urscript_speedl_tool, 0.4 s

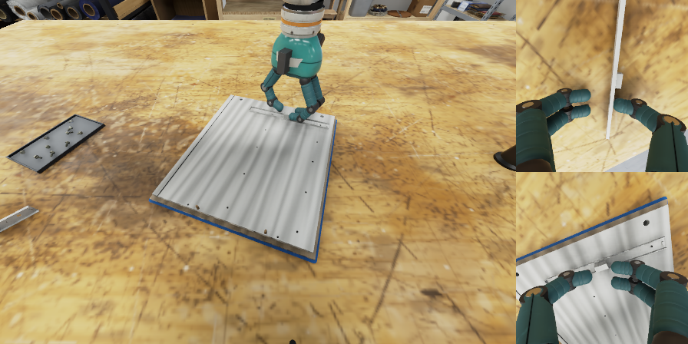R 65 240 324, 1 100 -1, 79 -2 -61, 24, tips 0 -21 130, 12 20 130, -12 19 130. L -460 264 33, -1 100 0, 69 0 -72, 28, tips 0 23 130, 12 -22 131, -12 -22 131. Base. Head 0 55. Camera 269, 0 82 57, 100 0 0

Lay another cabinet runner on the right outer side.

speedl(in_tool([0.000, 0.000, 0.000, 0.00, 0.00, 0.00]), a=5) # right
rq_move(208) # right
set_thumb([0.000, 0.000, 0.000]) # right
set_index([0.000, 0.000, 0.000]) # right
set_middle([0.000, 0.000, 0.000]) # right
speedl(in_tool([-0.001, -0.016, -0.001, 0.00, 0.00, 0.00]), a=5) # left
rq_move(198) # left
set_thumb([0.000, 0.000, 0.000]) # left
set_index([0.000, 0.000, 0.000]) # left
set_middle([0.000, 0.000, 0.000]) # left
set_base([0.000, 0.000, 0.000])
set_head([0.00, 0.00])
